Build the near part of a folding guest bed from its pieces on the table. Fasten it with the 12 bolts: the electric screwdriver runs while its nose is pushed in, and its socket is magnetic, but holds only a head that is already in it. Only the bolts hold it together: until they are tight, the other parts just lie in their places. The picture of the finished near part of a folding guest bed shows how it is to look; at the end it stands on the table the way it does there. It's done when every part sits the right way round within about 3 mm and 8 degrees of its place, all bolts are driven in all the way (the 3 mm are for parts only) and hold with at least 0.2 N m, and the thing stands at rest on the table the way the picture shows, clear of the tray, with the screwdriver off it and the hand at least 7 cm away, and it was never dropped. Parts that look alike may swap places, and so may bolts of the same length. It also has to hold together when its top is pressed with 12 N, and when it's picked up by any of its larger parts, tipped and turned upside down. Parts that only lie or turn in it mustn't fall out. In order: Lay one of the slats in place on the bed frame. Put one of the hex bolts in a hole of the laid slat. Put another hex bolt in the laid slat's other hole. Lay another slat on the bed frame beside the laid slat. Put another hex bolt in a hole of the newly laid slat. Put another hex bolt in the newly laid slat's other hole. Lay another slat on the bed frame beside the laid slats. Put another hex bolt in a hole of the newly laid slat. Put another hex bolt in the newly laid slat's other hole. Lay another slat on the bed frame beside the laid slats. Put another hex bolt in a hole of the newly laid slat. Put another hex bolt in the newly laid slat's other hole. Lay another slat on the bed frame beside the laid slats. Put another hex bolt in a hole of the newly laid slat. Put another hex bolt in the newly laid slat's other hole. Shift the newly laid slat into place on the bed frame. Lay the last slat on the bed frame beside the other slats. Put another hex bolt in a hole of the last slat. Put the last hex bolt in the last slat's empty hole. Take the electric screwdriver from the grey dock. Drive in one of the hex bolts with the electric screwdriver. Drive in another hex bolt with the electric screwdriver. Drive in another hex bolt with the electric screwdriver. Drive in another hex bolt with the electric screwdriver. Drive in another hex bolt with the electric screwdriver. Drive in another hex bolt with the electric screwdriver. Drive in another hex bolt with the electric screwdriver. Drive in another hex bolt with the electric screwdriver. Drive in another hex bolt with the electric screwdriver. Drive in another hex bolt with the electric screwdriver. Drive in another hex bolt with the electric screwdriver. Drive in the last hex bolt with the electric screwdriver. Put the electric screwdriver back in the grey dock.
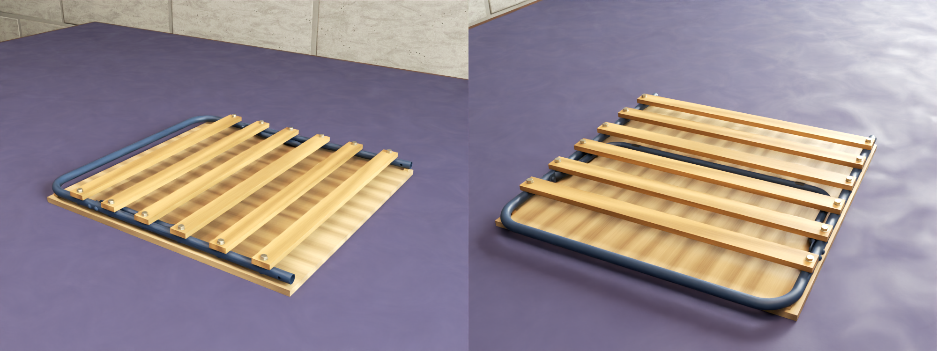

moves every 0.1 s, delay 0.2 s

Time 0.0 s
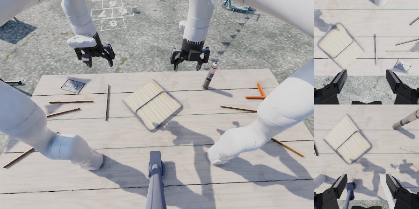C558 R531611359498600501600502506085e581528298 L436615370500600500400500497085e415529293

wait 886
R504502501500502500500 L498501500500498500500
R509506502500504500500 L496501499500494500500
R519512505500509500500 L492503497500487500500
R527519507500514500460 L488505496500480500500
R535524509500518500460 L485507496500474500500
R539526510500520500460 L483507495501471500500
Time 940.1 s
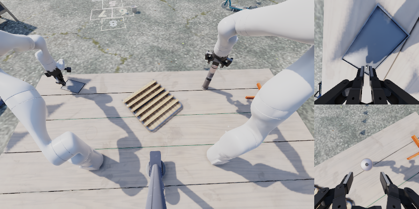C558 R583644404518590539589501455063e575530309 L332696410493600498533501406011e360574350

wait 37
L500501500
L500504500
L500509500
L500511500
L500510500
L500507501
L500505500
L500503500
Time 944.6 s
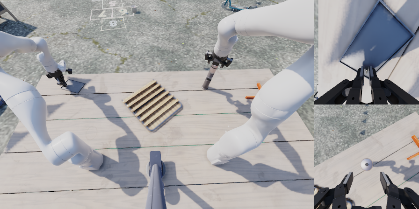C558 R583644404518590539589501455063e575530308 L332700411493600498533501406011e359577351

L500502500500501500495
L500502500500501500496
L500502500500500500500
L500502500500499500497
hold
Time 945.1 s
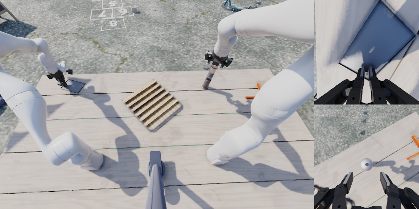C558 R583644404518590539589501455063e575530309 L332701411493600498532501405007e359577351

hold
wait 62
L500501499
L501496499
L503489499500501499500
L512482499501504496500
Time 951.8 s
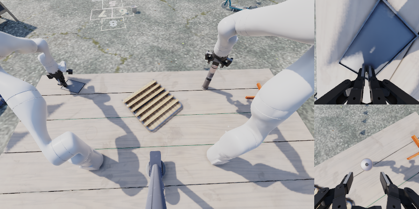C558 R583644404518590539589501455063e575530309 L332701410493600498533500406006e359577351

L524480498503507492500
L539483495503511487500
L548485493504513484500
L553488492503514483500
L554490492503513483500
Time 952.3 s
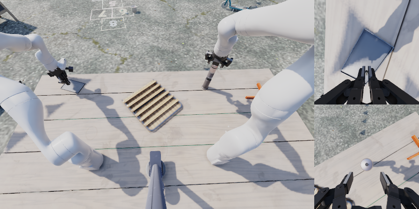C558 R583644404518590539589501455063e575530309 L347692409510599502519501402006e356571343

L555491493502513483500
L555492493500513483500
L555494492499513483500
L554495491499512484500
L553496491499512484500
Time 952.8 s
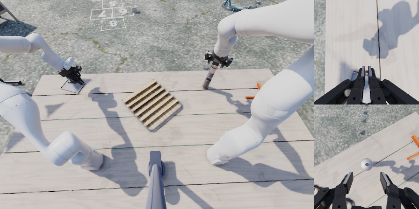C558 R583644404518590539589501455063e575530309 L376688405538592499495501400006e350573339

L554495491498512485500
L554497491497511486500
L554497492497511486500
L553498491496510487500
L552497492496510488500
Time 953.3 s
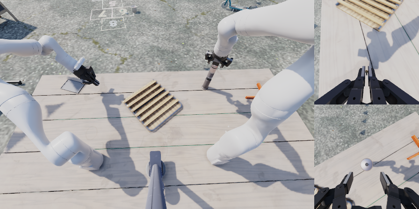C558 R583644404518590539589501455063e575530309 L404686401559580486475501403006e348582345

L554497492496510488500
L553497492496509489500
L553497492496508490500
L554499491496508490500
L554499490496508491500
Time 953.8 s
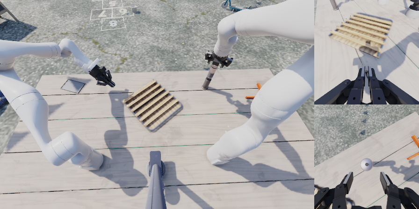C558 R583644404518590539589501455063e575530308 L432684397570565470460501409006e353592357

L554499490496508491500
L554498491496507492500
L553500490496506493500
L555499492496506493500
L554500493496505494500
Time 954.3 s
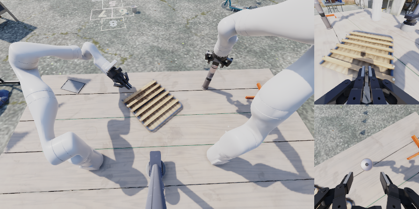C558 R583644404518590539589501455063e575530309 L460684392573552456448502415006e364603370

L554502492496505495500
L552502493497504495500
L552502491497505495500
L550503492497504496500
L551503491497503496500
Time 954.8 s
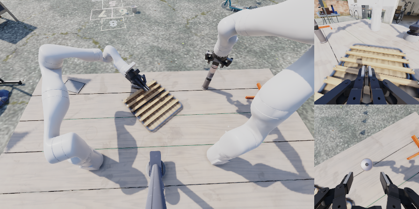C558 R583644404518590539589501455063e575530309 L488685388573541446440502420006e382614381

L551504491498502496500
L551504491498502497500
L552504491498502498500
L550506493499502498500
L547508493499501498500
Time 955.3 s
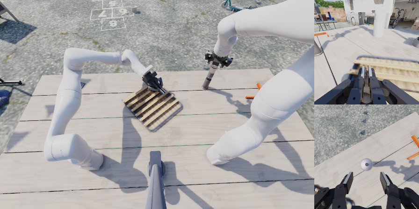C558 R583644404518590539589501455063e575530309 L515687383572535440436501424006e402624387

L538511494
L528512495500500499500
L515512498
L506510499
L501506501
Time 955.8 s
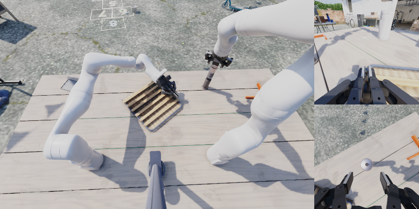C558 R583644404518590539589501455063e575530309 L532692380571532438434502425006e418632388

hold
hold
hold
hold
hold
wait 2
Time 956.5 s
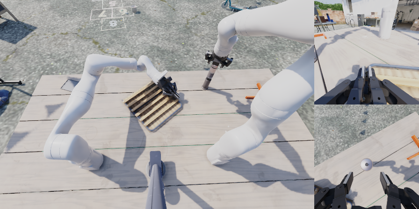C558 R583644404518590539589501455063e575530308 L533694380572533438434502425006e418633388

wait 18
L499502501
L498505502
L500506501
L502505498
L503503497
L500503499
L499502501
